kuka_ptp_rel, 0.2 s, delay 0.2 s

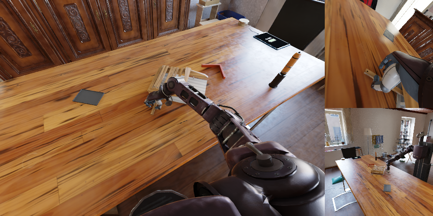R joints 36 33 -34 72 72 -62 -38, 547 -169 26, -5 10 -99, 66 75 4, 12, tips 14 22 91, 14 57 92, 6 37 62, -8 34 55, -18 32 50. Torso joints 668. Base. Head -24 53. Camera 119 -33 621, 55 -24 -80, -41 -91 0

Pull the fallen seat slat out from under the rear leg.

PTP_REL {A1 0.37, A2 -1.29, A3 0.74, A4 -4.51, A5 1.87, A6 0.95, A7 -4.73}
